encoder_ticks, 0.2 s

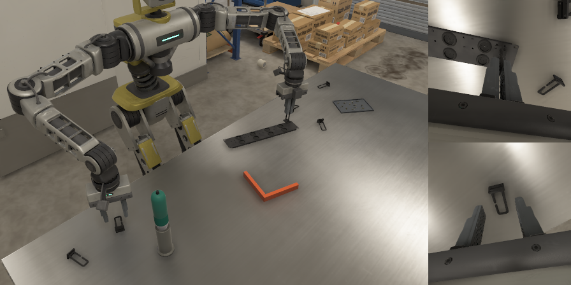R joints 81 78 -98 90 -92 74 37, 405 -467 817, 0 0 -100, -42 -91 0, 44. L joints 84 59 -96 99 -95 79 -161, 445 297 836, 0 0 -100, 37 93 0, 4. Torso joints 366. Base. Camera 1062 -726 1590, -56 55 -62, 70 71 0
2975,2934,938,3074,1004,2892,2473,44,3005,2719,951,3176,969,2951,220,4,366,0,0,2048

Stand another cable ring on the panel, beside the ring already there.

2975,2934,938,3074,1004,2892,2474,44,2998,2717,949,3173,965,2944,220,0,366,0,0,2048
